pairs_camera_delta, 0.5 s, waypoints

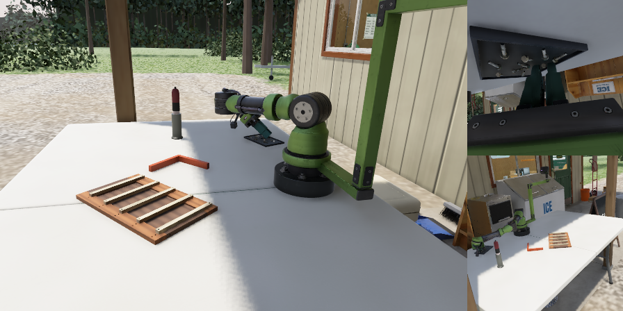R 140 -90 1365, 71 70 -3, 34 -30 89, 10. Camera 382, 2 -94 -33

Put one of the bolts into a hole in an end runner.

position x=+0 y=-1 z=+0 rotation rx=-0.1 ry=+0.0 rz=+0.2 grip=-10
